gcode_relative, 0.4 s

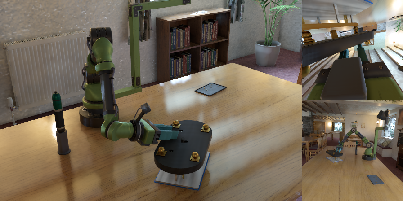R 444 45 118, 15 94 -30, -99 15 0, 30. Camera 1268 -612 718, -74 52 -42, 58 81 -2

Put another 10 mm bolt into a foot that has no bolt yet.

G91 G1 X0.0 Y0.0 Z0.0 A0.0 B0.0 C0.0 S0.0
